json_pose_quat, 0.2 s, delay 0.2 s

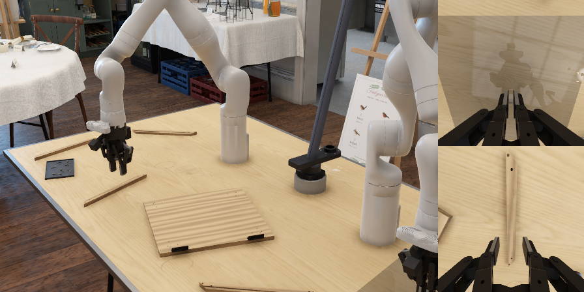R 492 -353 80, 0 0 -100, 30 -95 0, 40. L 264 630 91, 0 0 -100, 19 -98 0, 7. Camera 1166 1221 821, -52 -77 -37, -83 56 -2
{"right": {"position": [0.492, -0.353, 0.080], "rotation": [0.000, -0.989, -0.151, 0.002], "gripper": 0.040}, "left": {"position": [0.264, 0.630, 0.091], "rotation": [0.000, 0.995, 0.096, 0.000], "gripper": 0.007}}

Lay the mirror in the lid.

{"right": {"position": [0.486, -0.355, 0.073], "rotation": [0.000, -0.989, -0.151, 0.001], "gripper": 0.039}, "left": {"position": [0.338, 0.562, 0.093], "rotation": [0.000, 0.999, 0.053, -0.002], "gripper": 0.000}}
